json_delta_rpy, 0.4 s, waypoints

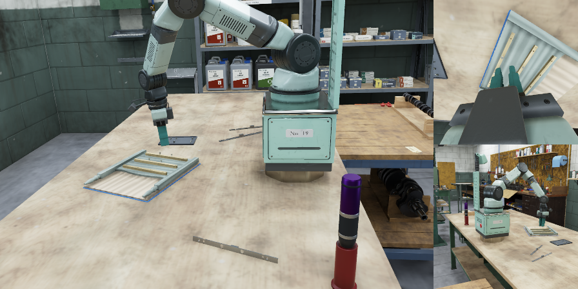R 445 -53 848, -8 -3 -100, -28 96 0, 17. Camera 81 1213 1284, 13 -93 -33, -99 -12 -5

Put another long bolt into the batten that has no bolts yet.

{"arm": {"position": {"x": -13.7, "y": -93.6, "z": 12.0}, "rotation": {"roll": -1.8, "pitch": 6.5, "yaw": 23.9}, "grip": 0.14}}
